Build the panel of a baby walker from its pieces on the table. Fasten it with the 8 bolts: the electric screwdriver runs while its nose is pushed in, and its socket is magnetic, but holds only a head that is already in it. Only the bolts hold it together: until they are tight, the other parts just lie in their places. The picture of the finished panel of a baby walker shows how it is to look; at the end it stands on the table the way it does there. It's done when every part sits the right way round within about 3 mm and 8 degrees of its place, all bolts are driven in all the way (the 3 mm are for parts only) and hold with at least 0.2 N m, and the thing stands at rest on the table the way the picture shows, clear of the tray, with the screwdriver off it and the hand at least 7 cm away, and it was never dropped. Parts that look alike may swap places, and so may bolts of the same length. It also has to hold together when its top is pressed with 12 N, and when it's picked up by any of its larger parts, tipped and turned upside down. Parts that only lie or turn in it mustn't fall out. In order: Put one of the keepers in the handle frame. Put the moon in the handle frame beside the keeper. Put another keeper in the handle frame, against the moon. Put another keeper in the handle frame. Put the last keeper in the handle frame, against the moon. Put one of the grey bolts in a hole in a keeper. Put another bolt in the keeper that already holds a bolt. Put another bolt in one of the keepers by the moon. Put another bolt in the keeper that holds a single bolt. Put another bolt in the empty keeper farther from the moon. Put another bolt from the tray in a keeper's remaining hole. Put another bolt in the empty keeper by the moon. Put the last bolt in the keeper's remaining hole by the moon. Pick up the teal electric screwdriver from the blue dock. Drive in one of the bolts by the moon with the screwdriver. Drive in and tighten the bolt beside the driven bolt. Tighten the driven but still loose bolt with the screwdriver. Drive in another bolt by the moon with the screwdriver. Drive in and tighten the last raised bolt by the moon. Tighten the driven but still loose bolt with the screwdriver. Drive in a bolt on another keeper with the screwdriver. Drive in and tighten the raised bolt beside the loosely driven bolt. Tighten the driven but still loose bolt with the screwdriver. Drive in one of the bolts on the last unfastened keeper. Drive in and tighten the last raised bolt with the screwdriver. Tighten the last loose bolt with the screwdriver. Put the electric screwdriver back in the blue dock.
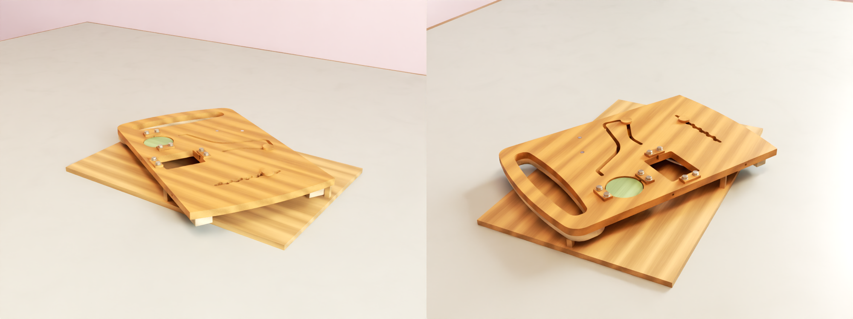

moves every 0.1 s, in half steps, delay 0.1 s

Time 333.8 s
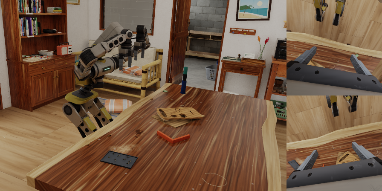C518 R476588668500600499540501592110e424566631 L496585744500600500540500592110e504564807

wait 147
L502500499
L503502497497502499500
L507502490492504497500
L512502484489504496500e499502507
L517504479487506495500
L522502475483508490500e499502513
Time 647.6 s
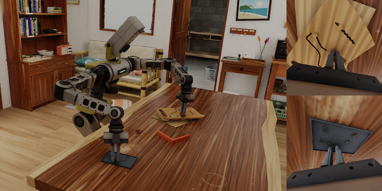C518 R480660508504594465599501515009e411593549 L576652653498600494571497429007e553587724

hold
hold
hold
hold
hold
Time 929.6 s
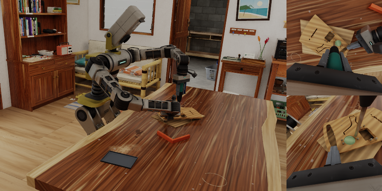C518 R546652631489558581599500513000e482609571 L565619642500600500425500434032e552563713

hold
hold
hold
hold
hold
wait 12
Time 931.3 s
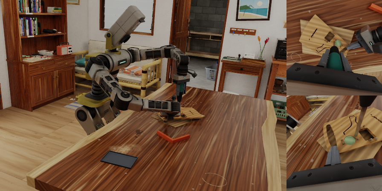C518 R546652631489558581599500513000e482609571 L565619642500600500425500434032e552563713

hold
hold
hold
hold
hold
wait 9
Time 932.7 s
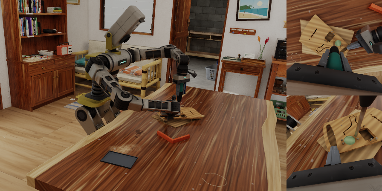C518 R546652631489558581599500513000e482609571 L565619642500600500425500434032e552563713

hold
hold
hold
hold
hold
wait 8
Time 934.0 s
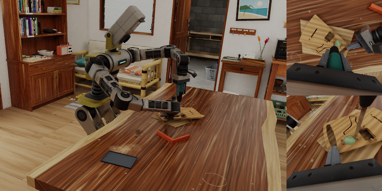C518 R546652631489558581599500513000e482609571 L565619642500600500425500434032e552563713

hold
hold
hold
hold
hold
L500508500
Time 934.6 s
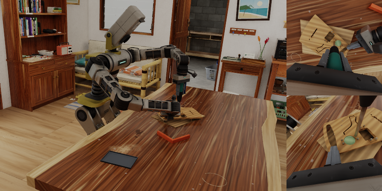C518 R546652631489558581599500513000e482609571 L565619642500600500425500434032e552563713

L500500500
L500492500
L500490500
L502488504
L502482510
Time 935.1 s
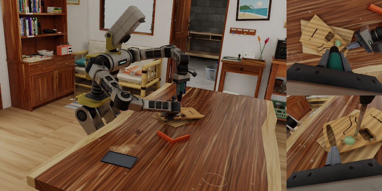C518 R546652631489558581599500513000e482609571 L565617642500600499425500434032e552563714

L507486525
L512492543
L514498546
L510500533
L505500517
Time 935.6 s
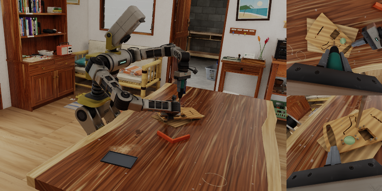C518 R546652631489558581599500513000e482609571 L567615651501600499425500434032e552562721

hold
hold
hold
hold
hold
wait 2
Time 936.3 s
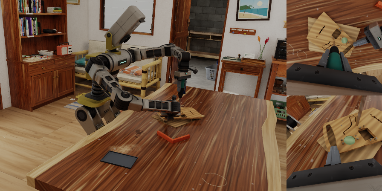C518 R546652631489558581599500513000e482609571 L567615652500600500425500434032e552562723

hold
hold
hold
hold
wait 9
L503496497
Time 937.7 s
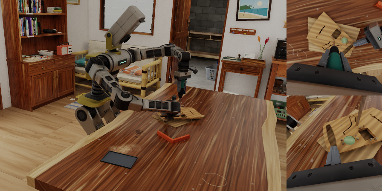C518 R546652631489558581599500513000e482609571 L567615652500600500425500434032e552562723

L506494493
L510496489
L512500488
L509502492
L505504496
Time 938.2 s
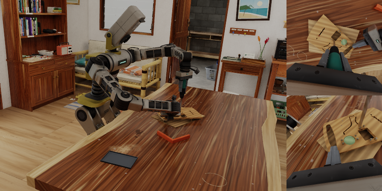C518 R546652631489558581599500513000e482609571 L570615650500600500425500434032e552562721

L502506499
L501506502
L501504502
hold
L500504504
